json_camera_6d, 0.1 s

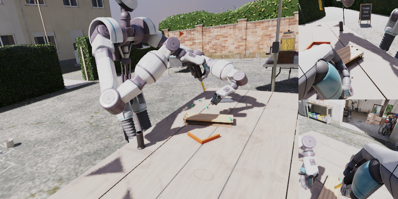R 300 -144 1170, 32 76 56, 87 0 -49, 25, tips 23 36 153, 33 79 153, 8 82 153. L 470 36 1422, -29 75 59, 73 -23 65, 0, tips 25 -50 132, 28 -67 134, 9 -55 81. Base. Camera 1352, -11 -95 -31
{"right": {"position": [0.300, -0.144, 1.170], "rotation": [0.368, -0.648, 0.667, 0.874, -0.005, -0.486], "gripper": 0.025, "thumb": [0.023, 0.036, 0.153], "index": [0.033, 0.079, 0.153], "middle": [0.008, 0.082, 0.153]}, "left": {"position": [0.470, 0.036, 1.422], "rotation": [-0.624, -0.616, 0.482, 0.726, -0.228, 0.648], "gripper": 0.000, "thumb": [0.025, -0.050, 0.132], "index": [0.028, -0.067, 0.134], "middle": [0.009, -0.055, 0.081]}, "base": [0.000, 0.000, 0.000]}

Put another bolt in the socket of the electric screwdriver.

{"right": {"position": [0.299, -0.145, 1.170], "rotation": [0.368, -0.646, 0.668, 0.874, -0.005, -0.486], "gripper": 0.009, "thumb": [0.025, 0.062, 0.144], "index": [0.032, 0.068, 0.150], "middle": [0.008, 0.069, 0.147]}, "left": {"position": [0.471, 0.033, 1.421], "rotation": [-0.698, -0.618, 0.362, 0.608, -0.244, 0.755], "gripper": 0.000, "thumb": [0.025, -0.052, 0.132], "index": [0.028, -0.064, 0.133], "middle": [0.009, -0.055, 0.081]}, "base": [0.000, 0.000, 0.000]}
